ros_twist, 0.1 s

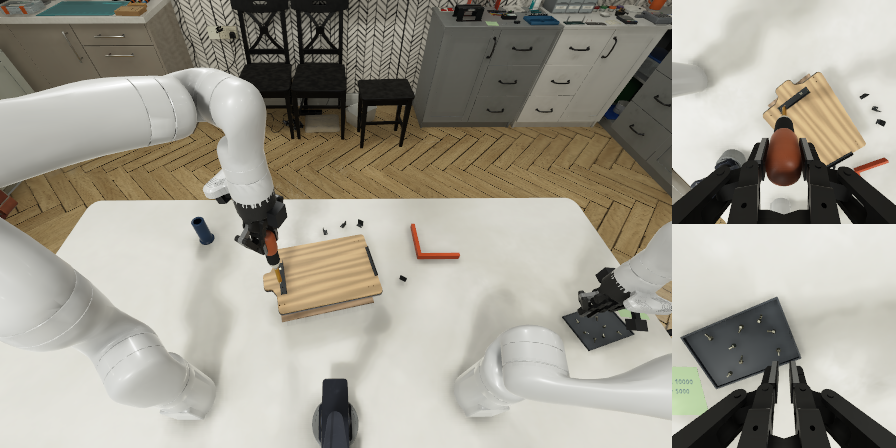R 237 -659 831, -3 2 -100, 10 99 2, 12. L 302 142 1060, 0 0 -100, 90 -43 0, 34. Camera -84 -1 1581, 63 -1 -77, -1 -100 0

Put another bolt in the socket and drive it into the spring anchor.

right_twist: {linear: {x: -0.009, y: -0.011, z: -0.055}, angular: {x: 0.00, y: 0.00, z: 0.00}}
right_gripper: {position: 0.012}
left_twist: {linear: {x: 0.000, y: -0.001, z: 0.000}, angular: {x: 0.00, y: 0.00, z: 0.00}}
left_gripper: {position: 0.000}
